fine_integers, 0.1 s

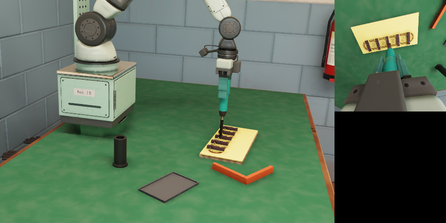R 454 -2 185, 0 -1 -100, -12 -99 1, 34. Camera 577 -1385 552, -21 93 -31, 97 24 4
45431,-219,18458,31219,-1951,19,3400

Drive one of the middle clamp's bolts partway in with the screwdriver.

44767,-9,18555,31217,-1954,2,32
